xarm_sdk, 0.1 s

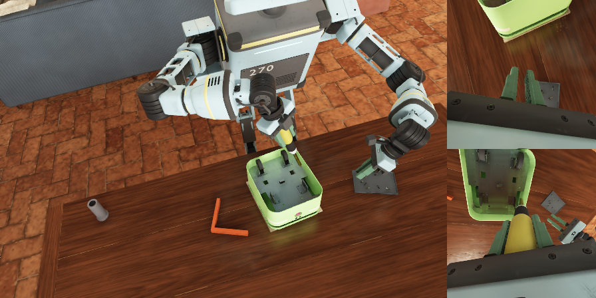R 467 -84 1084, 5 30 -95, -51 83 24, 36. L 546 148 900, -10 -55 -83, -87 46 -20, 14. Base. Camera 1095 -323 1862, -64 5 -77, 23 97 -13
right.set_servo_cartesian([467.4, -83.9, 1083.9, 166.0, 11.4, -151.4])
right.set_gripper_position(276)
left.set_servo_cartesian([545.9, 148.3, 900.2, -166.4, -31.5, -125.0])
left.set_gripper_position(106)
base.move(0.0, 0.0, 0.0)

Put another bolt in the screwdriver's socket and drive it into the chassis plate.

right.set_servo_cartesian([433.0, -125.3, 1095.3, 172.8, 5.4, -150.4])
right.set_gripper_position(198)
left.set_servo_cartesian([547.6, 169.1, 889.0, -165.0, -21.2, -137.2])
base.move(0.0, -0.2, 0.0)
